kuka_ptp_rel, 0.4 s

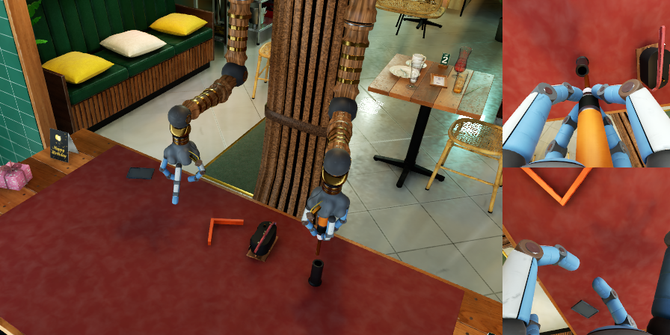R joints -14 0 9 95 -1 -96 68, 542 -199 188, 0 -1 -100, 46 -89 0, 36, tips 0 -28 163, 146 0 157, 0 28 163, -145 0 158. L joints 9 6 10 96 0 -104 108, 553 388 240, -2 -3 -100, 60 -80 1, 24, tips 0 25 179, 19 -2 176, -4 -19 177, -23 -2 178. Torso joints 702. Base. Camera 1623 719 1267, -70 -40 -58, -52 85 4

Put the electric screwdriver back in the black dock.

R: GRIP(35.5)
L: PTP_REL {A1 0.67, A2 1.77, A3 0.42, A4 -3.98, A5 -0.82, A6 1.25, A7 -1.20}
L: GRIP(9.6)
